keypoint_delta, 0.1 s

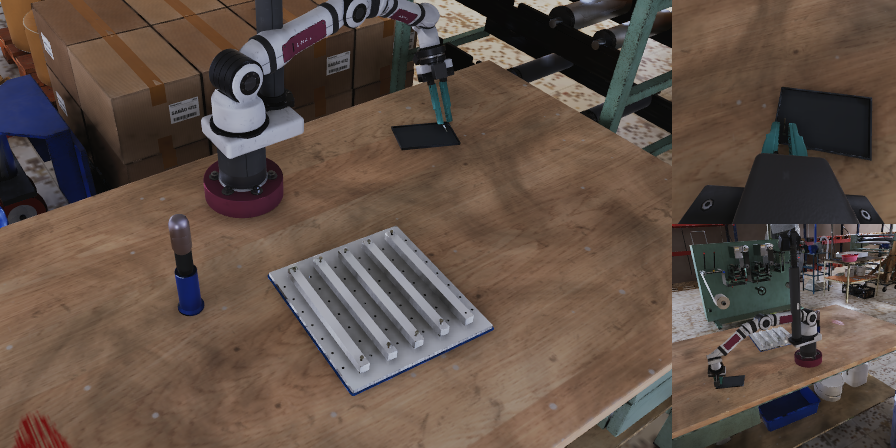R 295 938 1499, 25 86 -44, -95 13 -28, 12. Camera 968, 2 65 76, 100 -3 0

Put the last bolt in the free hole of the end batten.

R500503501501500500501500500
